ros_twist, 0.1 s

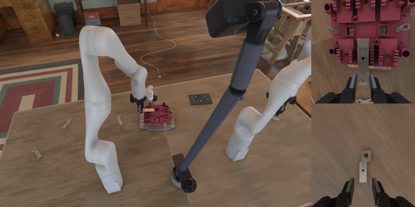R 217 -689 77, -2 -3 -100, 78 -63 0, 34. L 418 109 112, 16 -5 -99, -95 25 -17, 23. Camera -408 223 989, 68 -17 -71, -25 -97 -1

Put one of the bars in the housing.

right_twist: {linear: {x: 0.001, y: 0.001, z: 0.000}, angular: {x: 0.00, y: 0.00, z: 0.00}}
right_gripper: {position: 0.034}
left_twist: {linear: {x: 0.000, y: 0.001, z: 0.000}, angular: {x: 0.00, y: 0.00, z: 0.00}}
left_gripper: {position: 0.019}
